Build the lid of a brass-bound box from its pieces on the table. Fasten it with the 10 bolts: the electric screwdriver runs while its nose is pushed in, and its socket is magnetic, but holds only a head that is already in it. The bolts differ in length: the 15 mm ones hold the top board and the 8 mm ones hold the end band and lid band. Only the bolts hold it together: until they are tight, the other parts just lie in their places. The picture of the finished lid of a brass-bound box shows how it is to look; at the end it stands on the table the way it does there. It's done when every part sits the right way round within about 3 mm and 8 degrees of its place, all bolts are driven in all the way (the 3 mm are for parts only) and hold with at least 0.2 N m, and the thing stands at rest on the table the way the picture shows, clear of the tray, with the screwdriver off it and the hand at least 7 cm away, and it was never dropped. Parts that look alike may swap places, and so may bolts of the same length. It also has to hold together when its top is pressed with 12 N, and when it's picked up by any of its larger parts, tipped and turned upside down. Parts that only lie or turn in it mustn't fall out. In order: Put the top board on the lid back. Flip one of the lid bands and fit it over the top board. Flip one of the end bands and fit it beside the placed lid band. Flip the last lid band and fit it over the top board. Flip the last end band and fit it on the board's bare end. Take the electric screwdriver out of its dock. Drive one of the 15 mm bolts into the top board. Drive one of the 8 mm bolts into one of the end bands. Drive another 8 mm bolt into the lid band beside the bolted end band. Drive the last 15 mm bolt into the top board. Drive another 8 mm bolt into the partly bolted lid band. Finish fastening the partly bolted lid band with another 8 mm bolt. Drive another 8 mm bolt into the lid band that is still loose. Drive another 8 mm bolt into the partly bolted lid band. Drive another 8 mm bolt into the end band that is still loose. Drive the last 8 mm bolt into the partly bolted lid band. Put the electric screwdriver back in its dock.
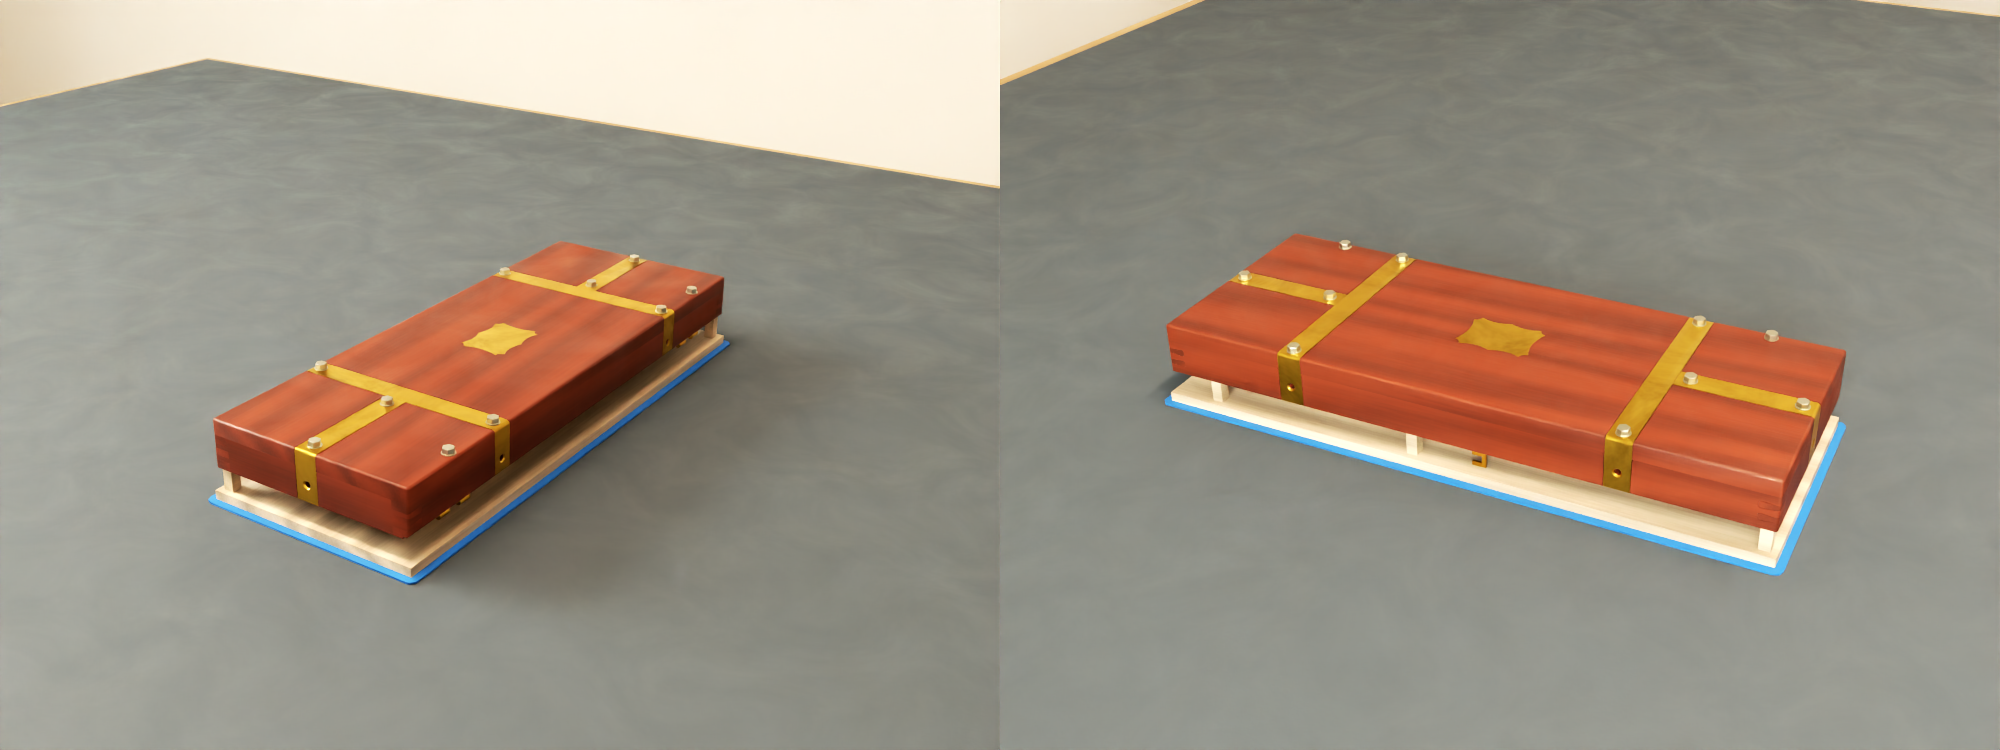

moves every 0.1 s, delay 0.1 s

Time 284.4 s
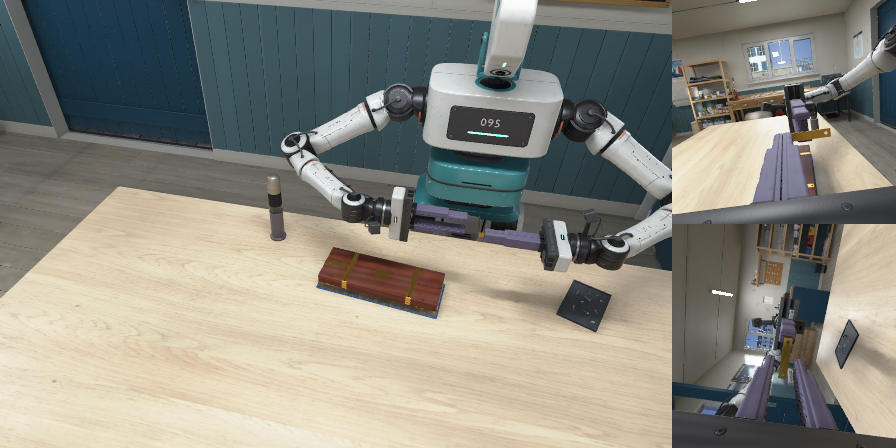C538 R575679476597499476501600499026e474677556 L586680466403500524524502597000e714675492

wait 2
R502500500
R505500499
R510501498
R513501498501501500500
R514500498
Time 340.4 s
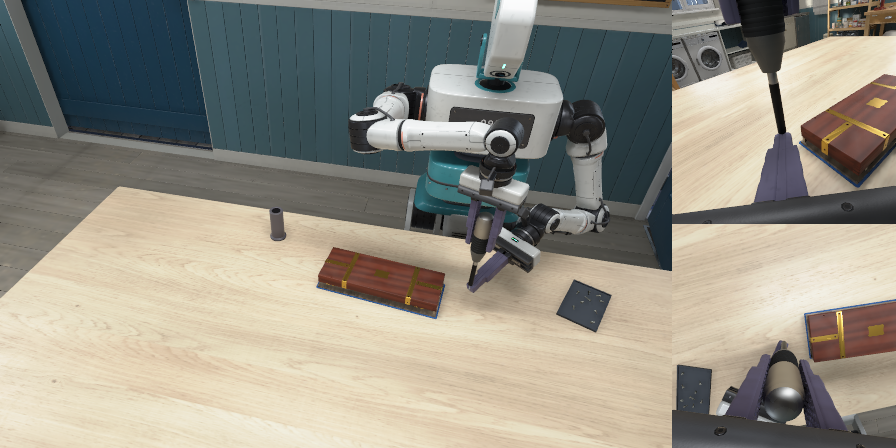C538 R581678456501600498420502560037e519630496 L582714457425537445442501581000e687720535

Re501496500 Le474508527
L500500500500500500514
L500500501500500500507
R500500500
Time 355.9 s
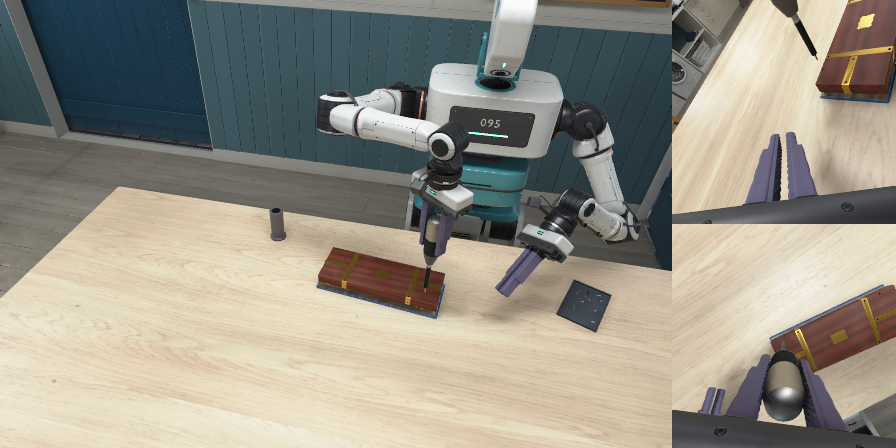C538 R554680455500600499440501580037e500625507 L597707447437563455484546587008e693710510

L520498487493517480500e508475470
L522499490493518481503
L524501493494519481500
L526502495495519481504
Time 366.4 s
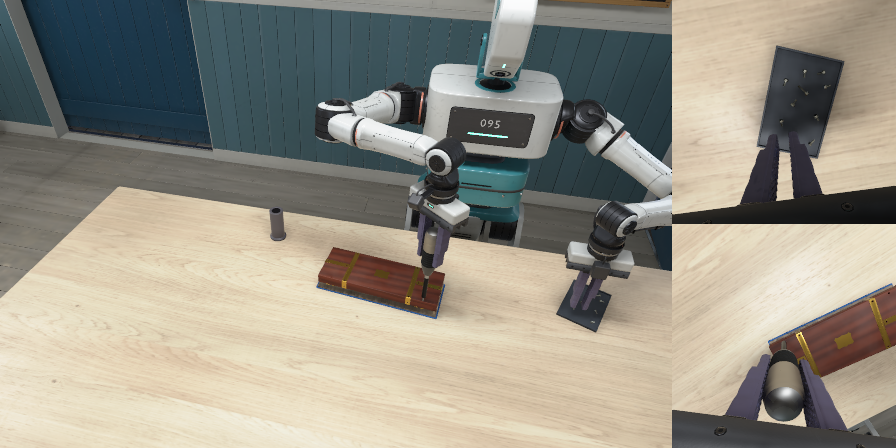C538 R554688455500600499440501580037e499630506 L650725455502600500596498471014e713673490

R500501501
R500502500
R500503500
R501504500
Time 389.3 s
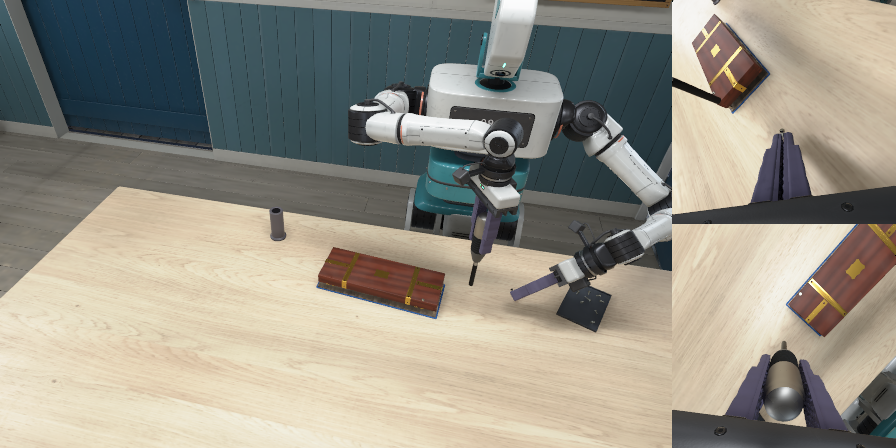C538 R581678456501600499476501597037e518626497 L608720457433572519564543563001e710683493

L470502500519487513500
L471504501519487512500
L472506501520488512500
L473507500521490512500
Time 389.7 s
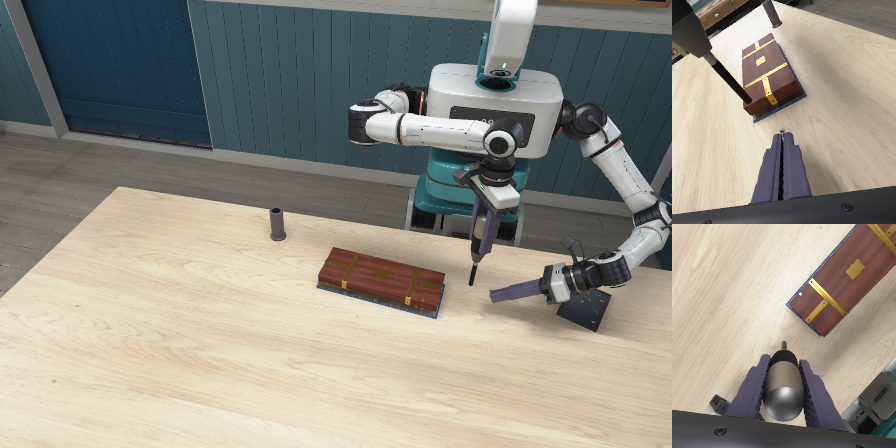C538 R581678456501600499476501597037e518626497 L595722457418552522542530585001e704692495

L474507500521492511500
L477506501518493510500
L481505501515494508500
L487504500510496505500
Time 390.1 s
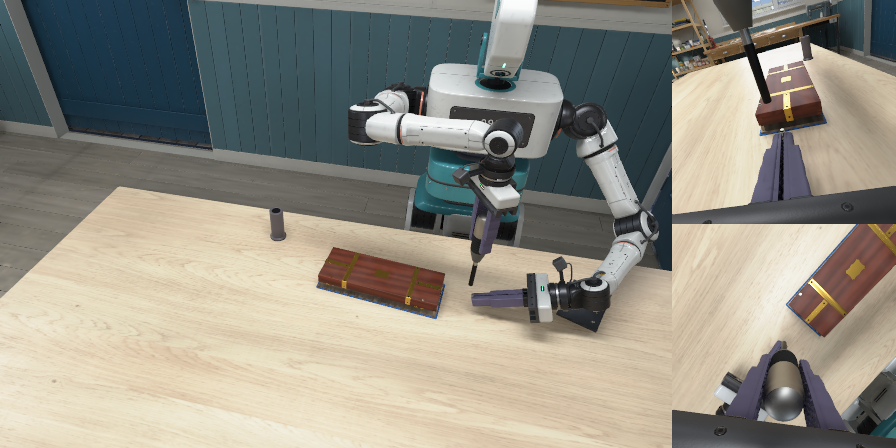C538 R581678456501600499476501597037e518626497 L584725458408531524528509595001e696701498

L492502499506498503500
L497501500503499502500
hold
L500500501
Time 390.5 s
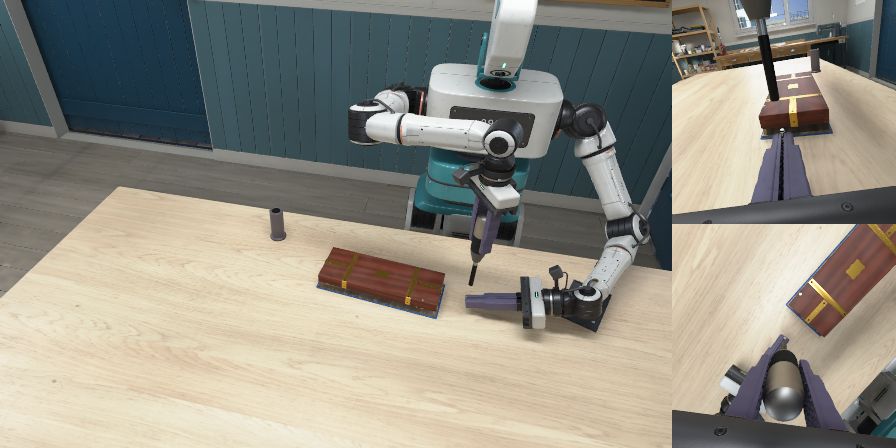C538 R581678456501600499476501597037e518626497 L581726457406524524525502597001e692704500

hold
hold
L500500500
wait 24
L500498500
L500496500
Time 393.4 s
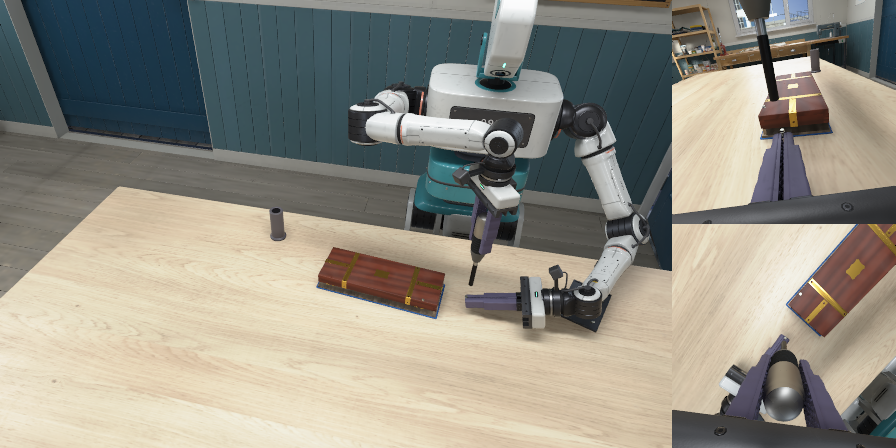C538 R581678456501600499476501597037e518626497 L581726457406524524525502597001e692704500

L501492499
L501488499
L501486499
L501485499
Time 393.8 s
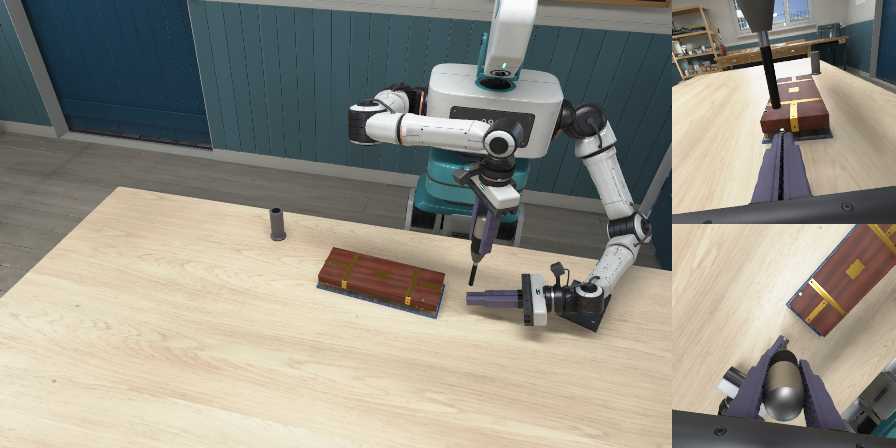C538 R581678456501600499476501597037e518626497 L582722457406524524525502597001e693703499

L501486499
L501488500
L501491500
L501494500
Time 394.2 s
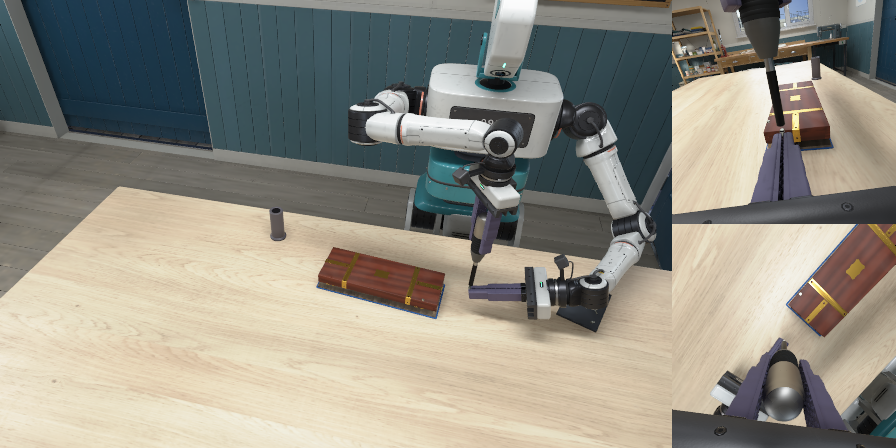C538 R581678456501600499476501597037e518626497 L582717457406524524525502597001e695701498

R500499500500498500500 L500496500
R500499500500494500500 L500497500
R500499500500491500500
R500500500500489500500
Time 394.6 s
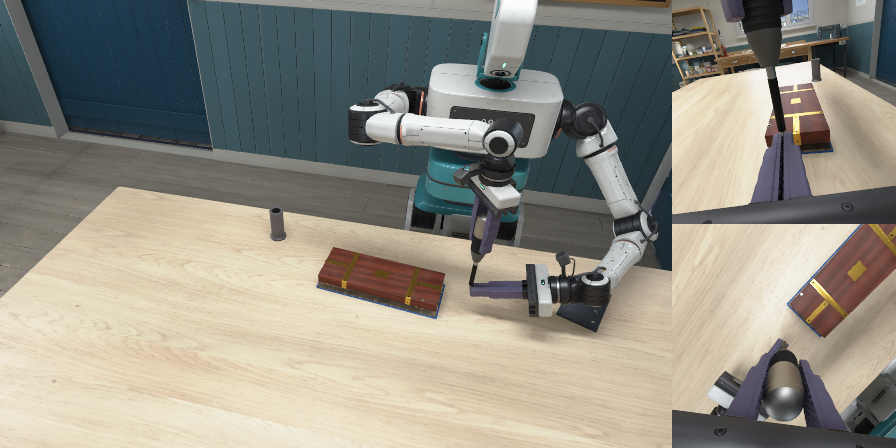C538 R581678456501600499472501596037e518626497 L582715457406525524525502597001e695701497

R500500500500488501500
R500500500500488501500
R500500500500488500500
R499499500500487500500
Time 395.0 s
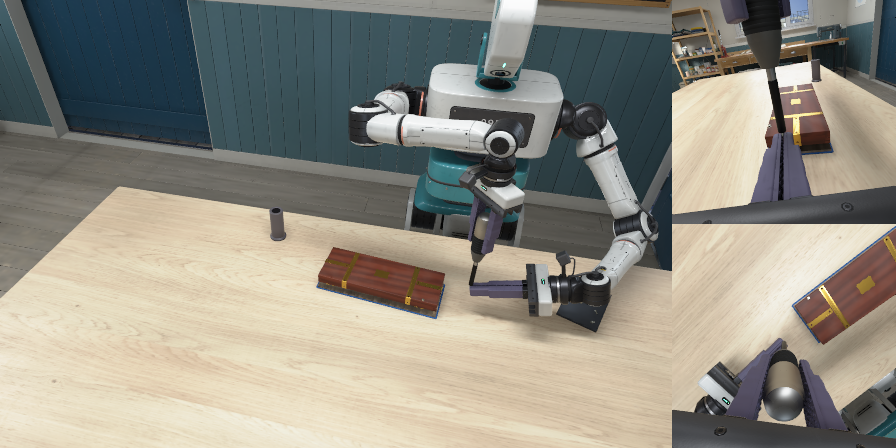C538 R581678456501600499455501590037e518627497 L582715457406524524525502597001e695701497

R499499500500492500500
R500499501500501500500
R500499501500507501500
R500499500500510501500
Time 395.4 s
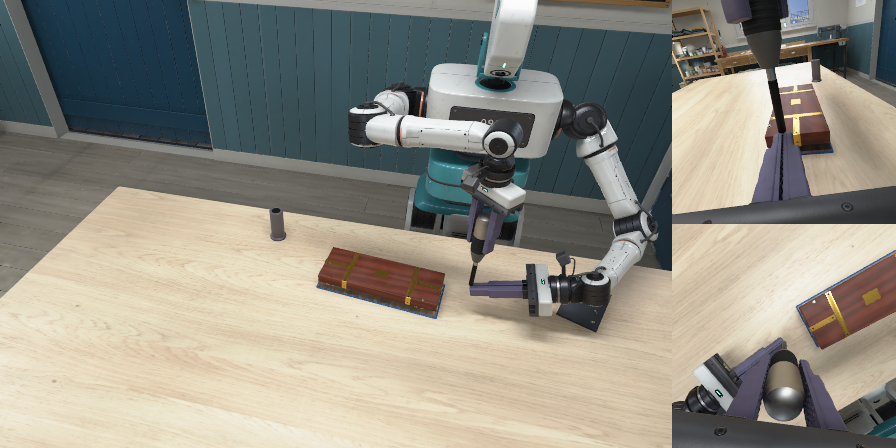C538 R581678456501600499447501585037e518627497 L582715457406524524525502597001e695701497

R500499500500512500500
R499499500500511500500
hold
R500499500500498501500
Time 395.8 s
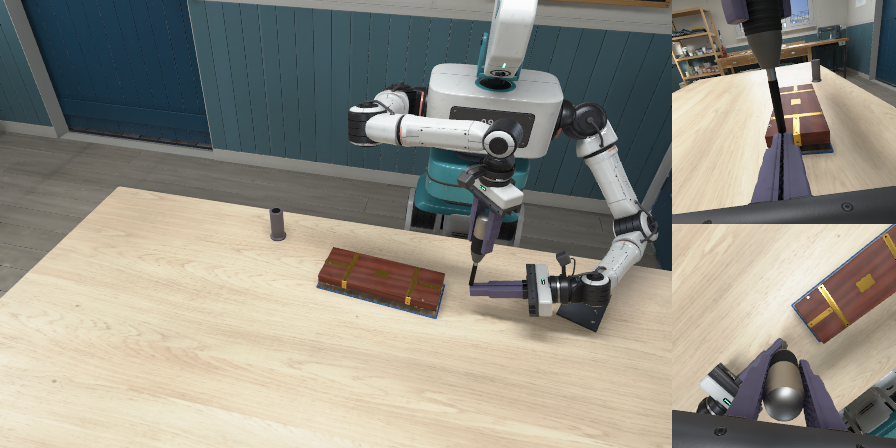C538 R581678456501600499461501592037e518627497 L582715457406524524525502597001e695701497

R500499500500496501500
hold
R499499501500499500500
hold
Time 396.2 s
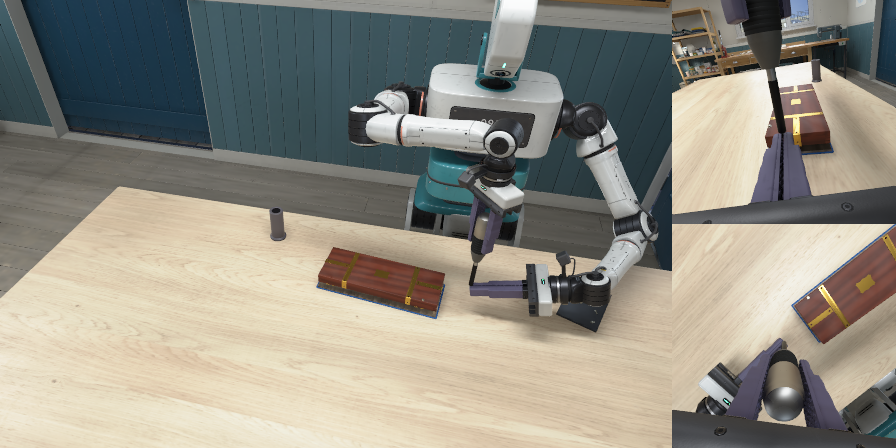C538 R581678456501600499459501591037e518627497 L582714457406524524525502597001e695701497

R500499500
L500500500500500500515
L500500500500500500505
hold
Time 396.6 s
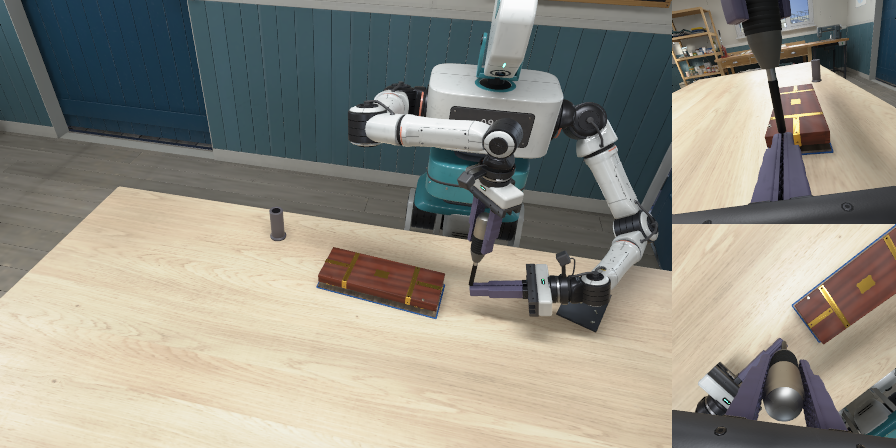C538 R581679456501600499458501591037e518627497 L582715457406524524525502597001e695701497

hold
hold
R500497500
R500495500
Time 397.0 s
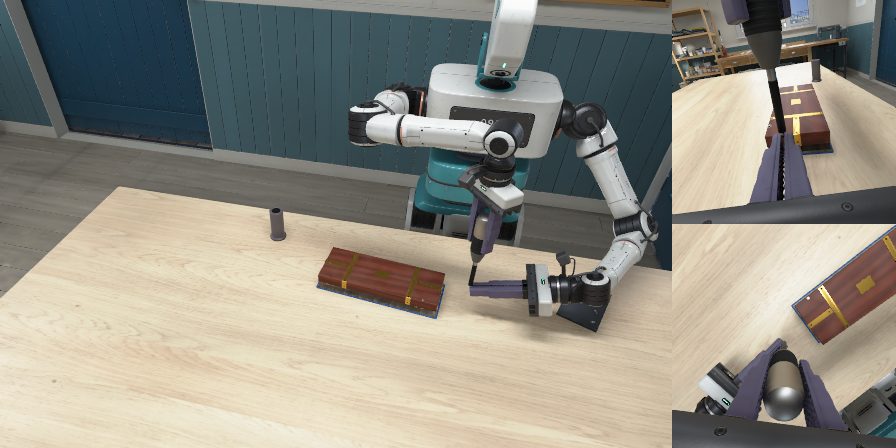C538 R581679456501600499458501591037e518627497 L582715457406524524525502597003e695701497

R500491500
R500488501
R501486501
R501485500
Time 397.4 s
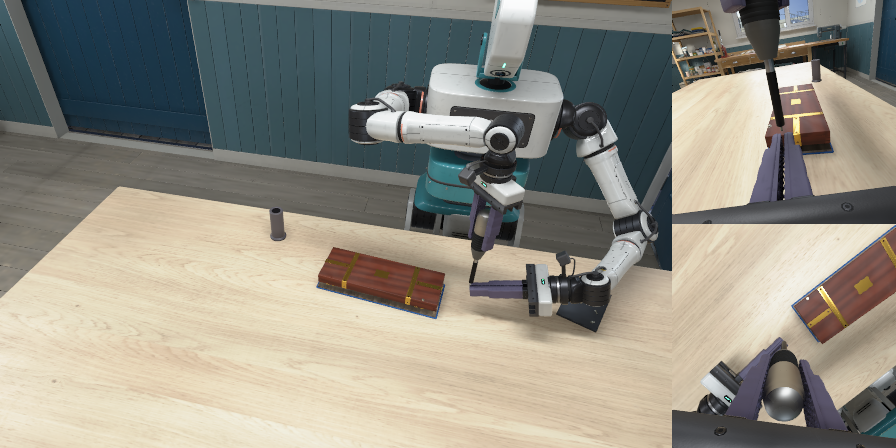C538 R581676456501600499458501591037e518625497 L582715457406524524525502597003e695701497

R500485500
R499486500
R499489500
R500491500
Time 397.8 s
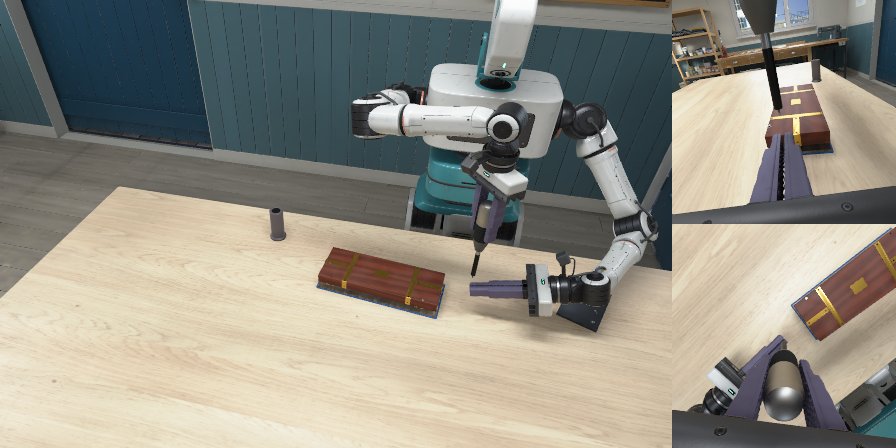C538 R581670456501600499458501591037e520622498 L582715457406524524525502597003e695701497

hold
hold
hold
hold
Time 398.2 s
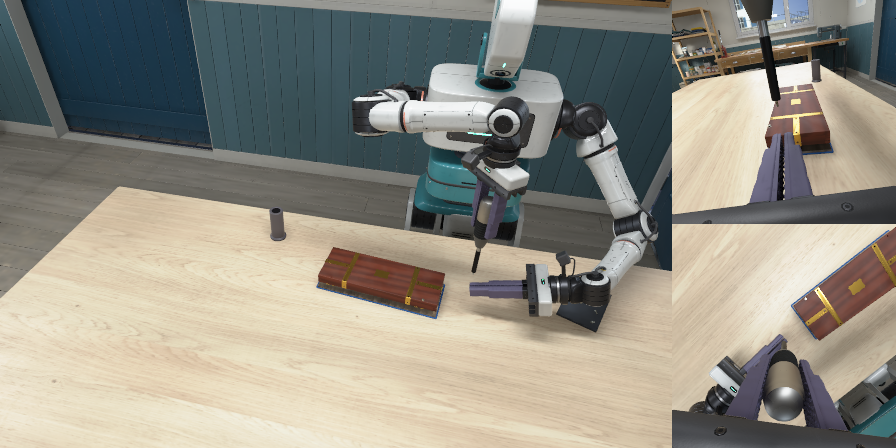C538 R581668456501600499458501591037e520621498 L582715457406524524525502597003e695701497

hold
R500498500
hold
hold
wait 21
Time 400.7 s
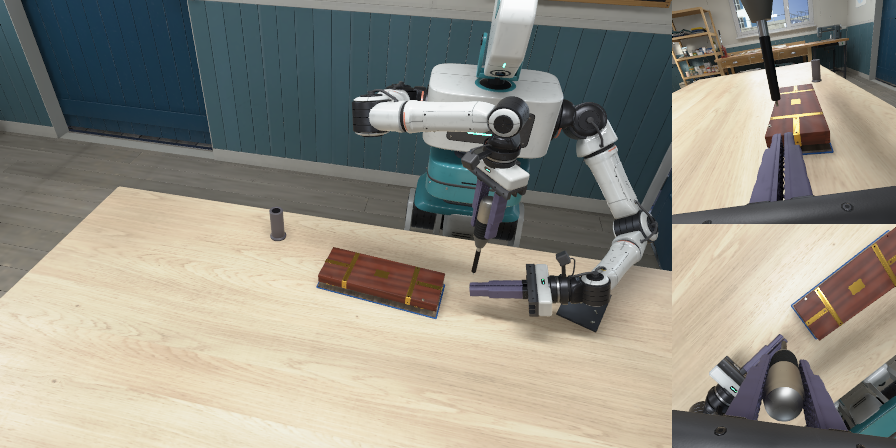C538 R581668456501600499458501591037e520621498 L582715457406524524525502597003e695701497

hold
hold
hold
hold
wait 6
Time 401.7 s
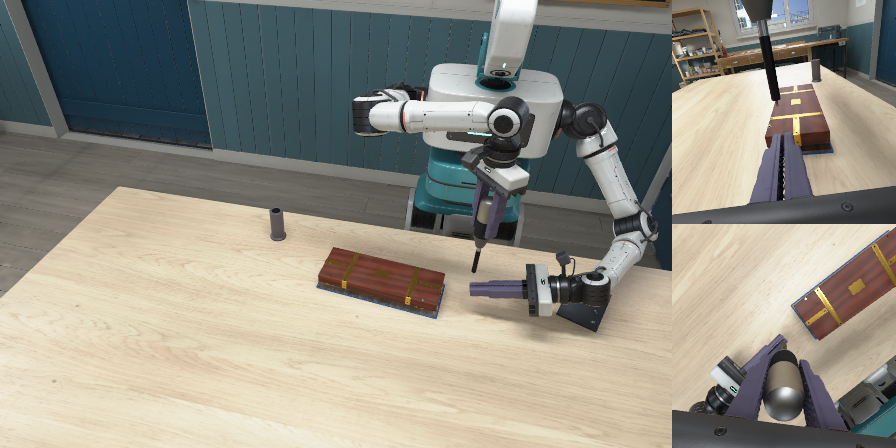C538 R581668456501600499458501591037e520621498 L582715457406524524525502597003e695701497

hold
hold
hold
hold
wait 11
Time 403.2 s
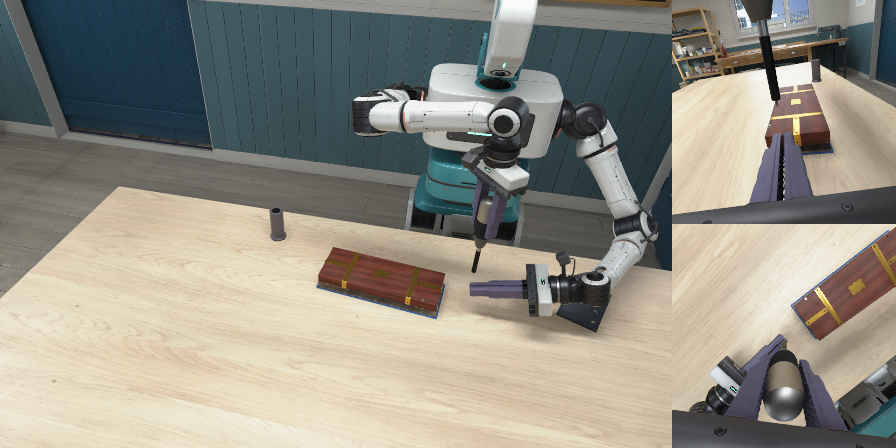C538 R581668456501600499458501591037e520621498 L582715457406524524525502597003e695701497

hold
hold
hold
hold
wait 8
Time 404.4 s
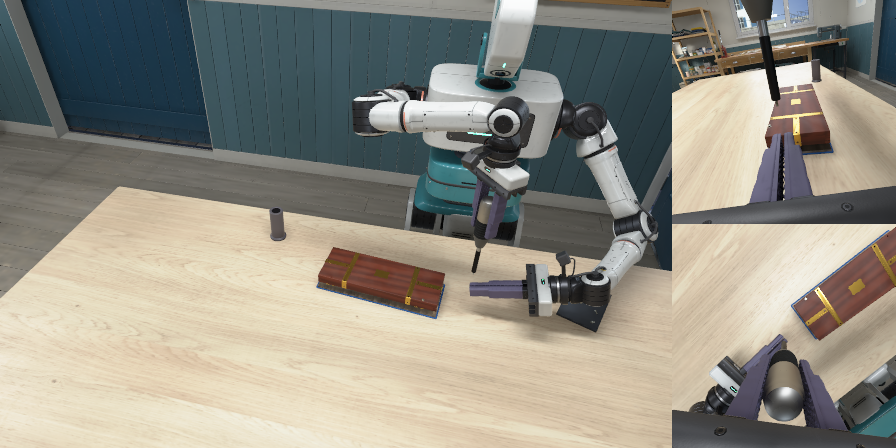C538 R581668456501600499458501591037e520621498 L582715457406524524525502597003e695701497

hold
hold
hold
hold
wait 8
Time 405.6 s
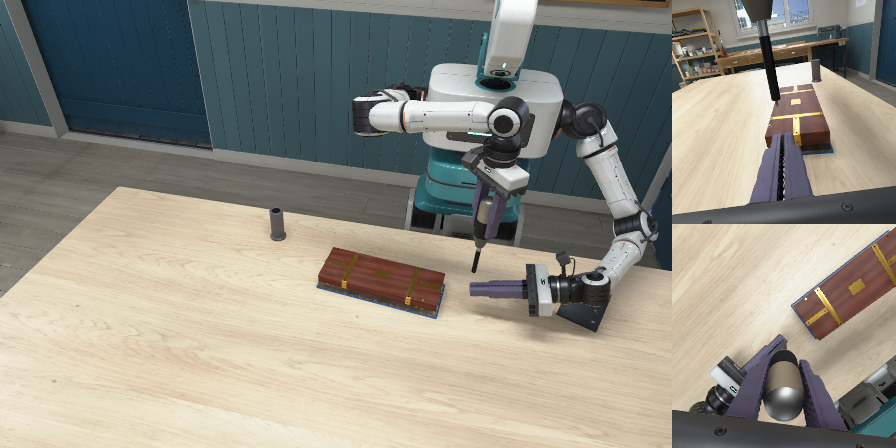C538 R581668456501600499458501591037e520621498 L582715457406524524525502597003e695701497

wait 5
R500496501e500494502 L502500500
R499492501500499500500e501489504 L505499499
R498486502500498500500e501485506 L509498498
R496482504500497500500 L512496498498501499500
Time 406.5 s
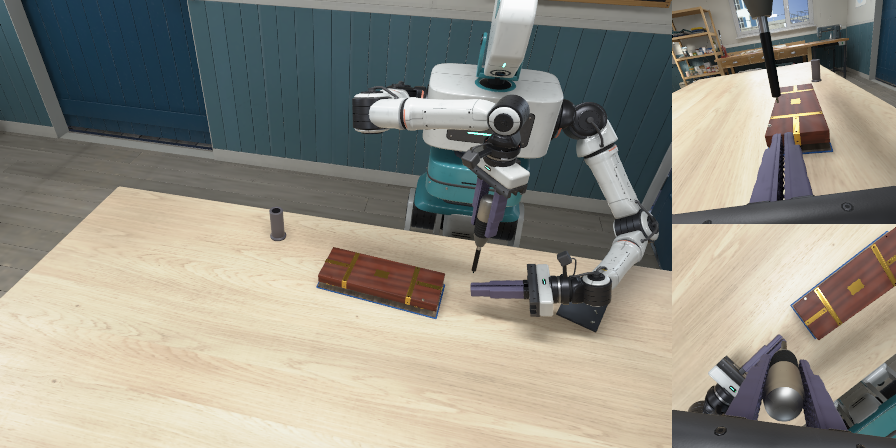C538 R581666456501600499457501590037e520619499 L583714457406524524525502597003e696700497

R491485506500496500500e494486509 L516495499494502498500
R487495508500495500500e487488511 L519495500490503496505
R485510510500494500500 L521496502485505495500
R485524512500494501500 L523495503481507493500
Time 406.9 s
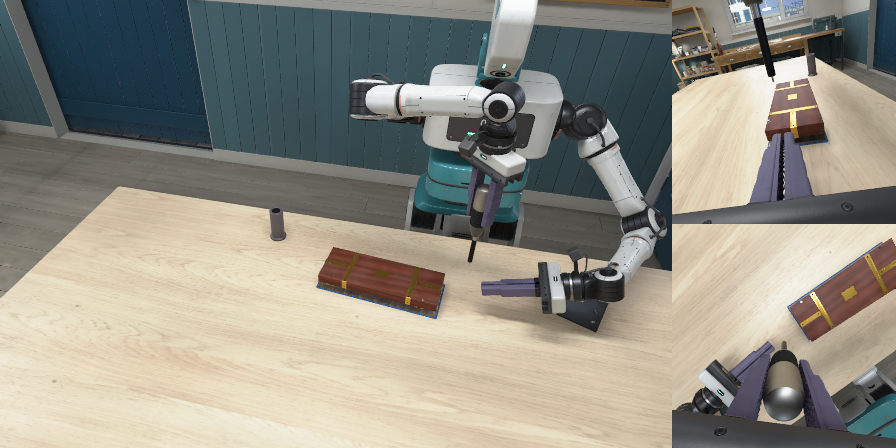C538 R577661459501600499452501588037e517613503 L590713456408529524528509596003e700698498

R486537510500494501500 L523495505478508492500
R488543508500494500500 L523495505477510492506
R492542506501495500500 L523496506477511491500
R496536504501496500500 L524496506478512491500
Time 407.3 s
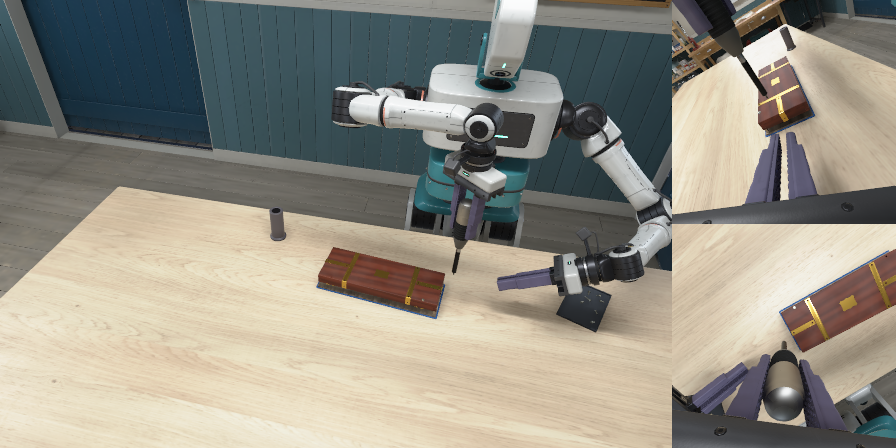C538 R571677463500600498444501583037e508620504 L600711458415547522541534584008e708690497

R497528502 L525498506479514491500
R497521501500499500500 L525499505479515490500
R497514501500499500500 L525501506480515490500
R497509502 L525502506481516490503
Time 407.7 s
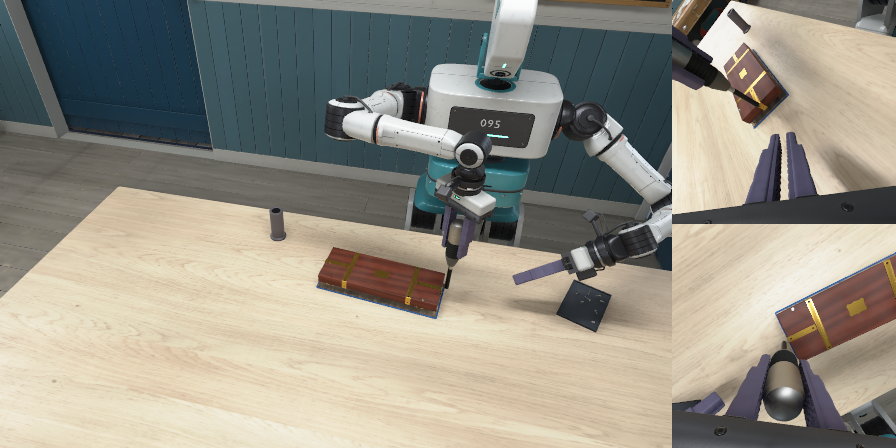C538 R570690464500600499441501581037e505627503 L611709460427566519562552559008e714683497

R497504502 L526503506482517490500
R496501501 L526503506483518490505
R497499501 L526503506484519489500
R498499501 L526503506484519489500
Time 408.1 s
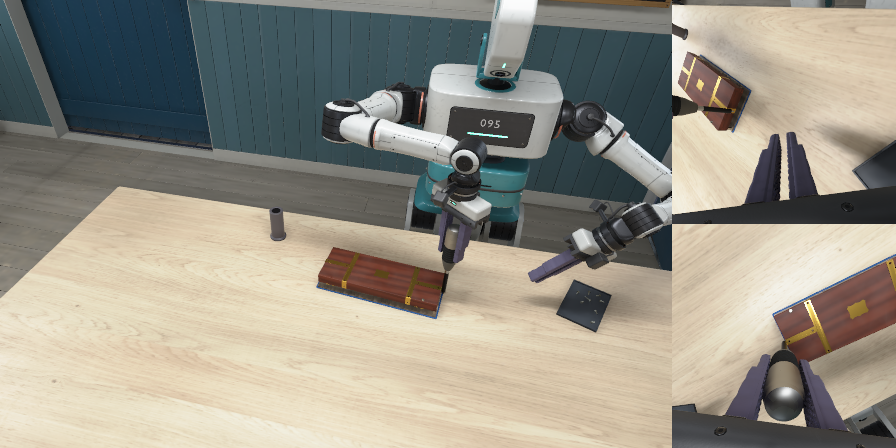C538 R568693465500600499440501580037e503628504 L622710463443580515581553526013e718677498

L526504506485520489500
L527505505487520489500
R500498500 L526507505488521488500
R501497499 L526508505489522488500
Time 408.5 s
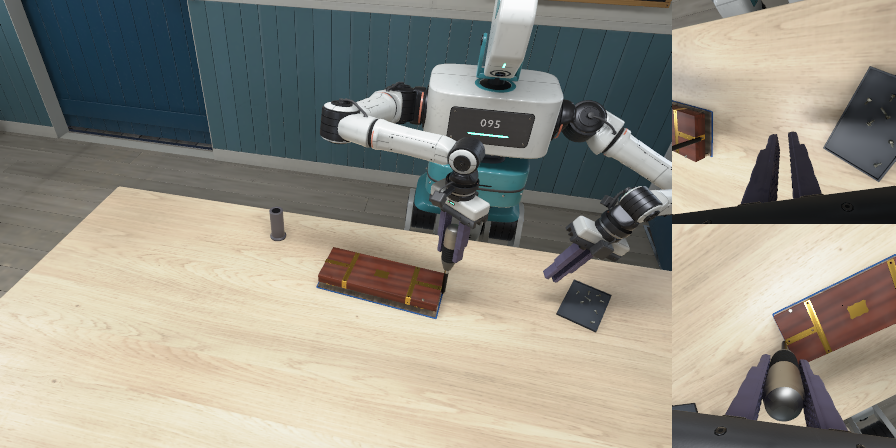C538 R568693465501600499440502580037e502629504 L633712465461591510591540489013e721672498

R502493499 L525509505490522488500
R503490499 L525511505491522487500
R502486500 L525511505492522487500
R499483501 L524511505494521488500
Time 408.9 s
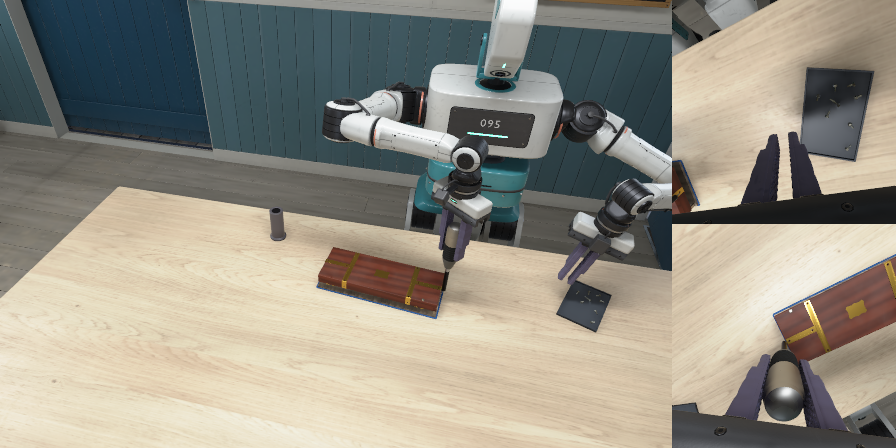C538 R569691464500600499440501580037e504627504 L644716467481598505586519453013e722670498

R496481502 L521512504495518489500
R494482503 L516513503497515491500
R493485502 L511513502498510494500
R494488502 L506512502499506496500
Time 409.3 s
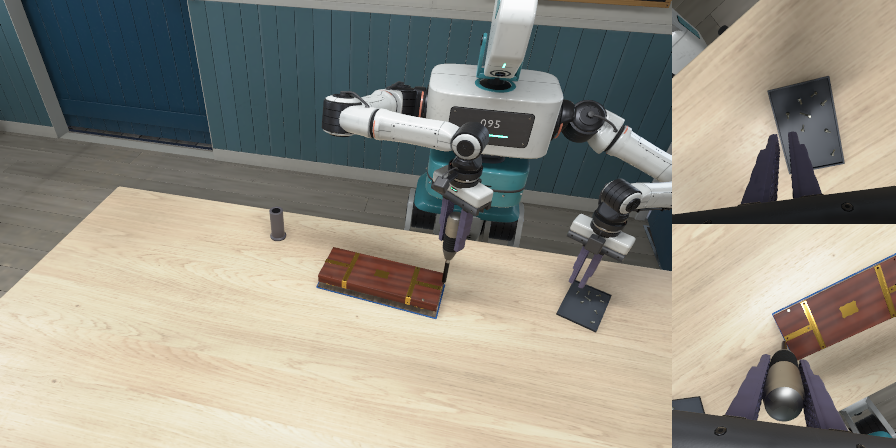C538 R567684465500600499440501580037e503624505 L653721469498600500572502430013e722669499

R496492501 L503509501499503498500
R497495501 L501506500
hold
R500498500 L500501500
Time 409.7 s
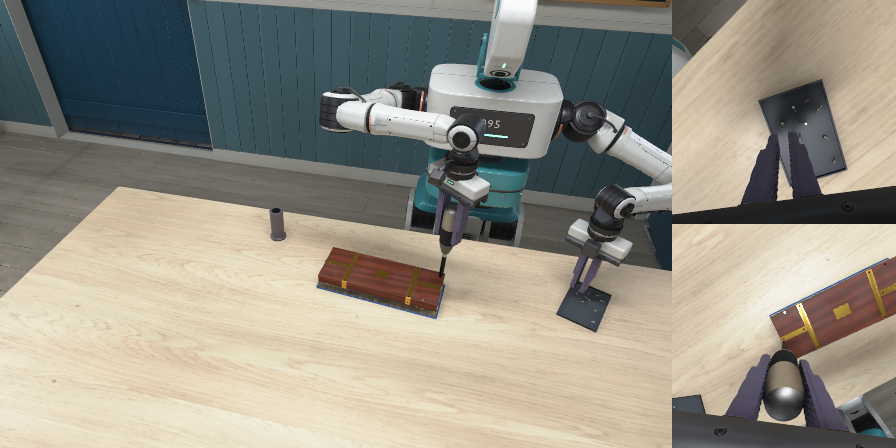C538 R565680466500600499440501580037e502623507 L655725469501600499567498426013e723670500

hold
hold
hold
hold
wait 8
